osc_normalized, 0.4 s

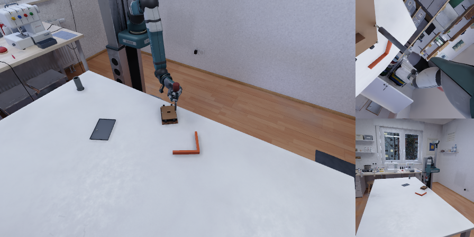R 578 -451 166, 26 -97 -1, 96 25 7, 0, tips 35 65 102, 20 40 65, 6 40 64. Base. Camera 942 -1101 780, -31 63 -71, 89 46 2

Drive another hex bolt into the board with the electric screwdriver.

[-0.002, -0.003, 0.039, 0.000, 0.000, 0.000, 1.00, 0.000, 0.000, 0.000, 0.000, 0.000, 0.000, 0.000, 0.000, 0.000, 0.000, 0.000, 0.000]
